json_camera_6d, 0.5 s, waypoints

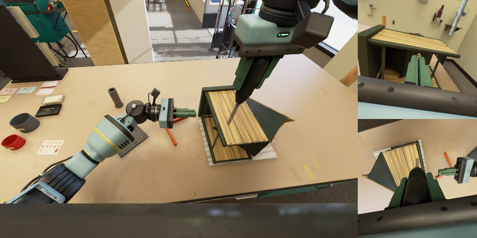R 153 -80 305, 0 61 79, -99 8 -7, 36. L 52 -21 518, 100 2 -1, -2 79 -62, 2. Base. Head 0 52. Camera 568, 0 -62 -79
{"right": {"position": [0.153, -0.080, 0.305], "rotation": [0.110, 0.787, -0.607, -0.994, 0.085, -0.071], "gripper": 0.036}, "left": {"position": [0.052, -0.021, 0.518], "rotation": [0.002, -0.616, -0.788, -0.020, 0.787, -0.616], "gripper": 0.002}, "base": [0.000, 0.000, 0.000], "head": [-0.001, 0.908]}

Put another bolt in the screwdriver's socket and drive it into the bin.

{"right": {"position": [0.076, -0.140, 0.347], "rotation": [0.110, 0.790, -0.603, -0.994, 0.084, -0.071], "gripper": 0.026}, "left": {"position": [0.052, -0.021, 0.518], "rotation": [0.002, -0.616, -0.788, -0.020, 0.787, -0.616], "gripper": 0.000}, "base": [0.000, 0.000, 0.000], "head": [-0.001, 0.908]}
